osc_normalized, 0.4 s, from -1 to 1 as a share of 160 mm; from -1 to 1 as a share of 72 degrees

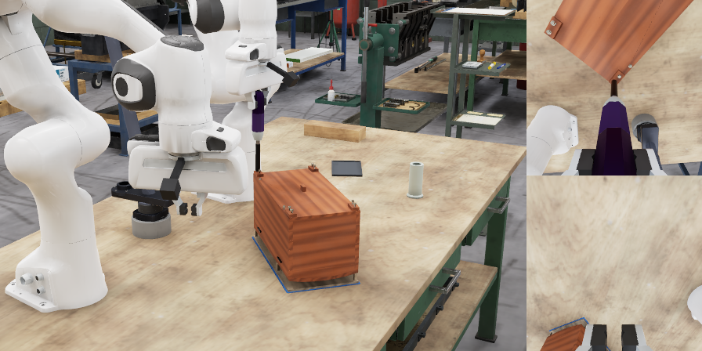R 440 -460 299, 0 0 -100, -96 -29 0, 11. L 268 89 353, -1 0 -100, -12 -99 0, 28. Camera 1131 -1455 757, -46 83 -32, 88 48 -1

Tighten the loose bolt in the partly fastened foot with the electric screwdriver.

[0.000, 0.000, 0.000, 0.000, 0.000, 0.000, 0.72, -0.004, 0.001, 0.014, 0.000, 0.000, 0.000, 0.56]
